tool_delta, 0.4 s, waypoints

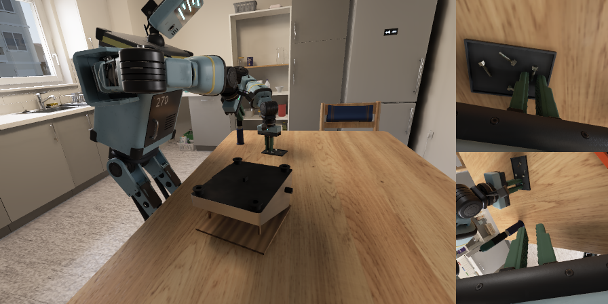R 41 179 928, 28 75 60, -32 66 -68, 14. L 190 400 1136, 0 100 0, -78 0 62, 11. Base. Camera 419, -2 34 94, 100 7 0

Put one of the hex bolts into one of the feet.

L500500507 B500500500
